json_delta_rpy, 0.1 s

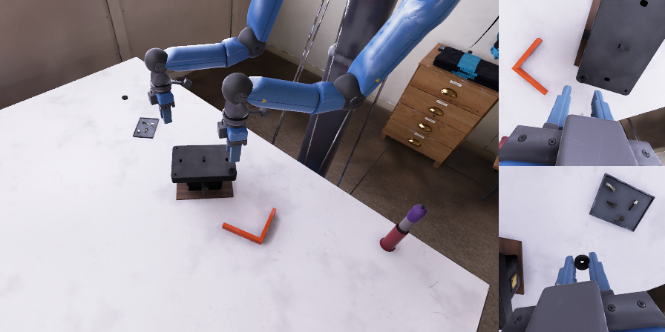R 451 -390 110, -1 -1 -100, -32 -95 1, 24. L 467 -48 191, 0 0 -100, -57 -82 0, 35. Base. Camera 937 348 835, -54 -38 -75, -65 75 9

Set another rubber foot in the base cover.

{"right": {"position": {"x": 11.1, "y": 17.7, "z": 6.8}, "rotation": {"roll": 0.0, "pitch": 0.0, "yaw": 1.8}, "grip": 0.00}}
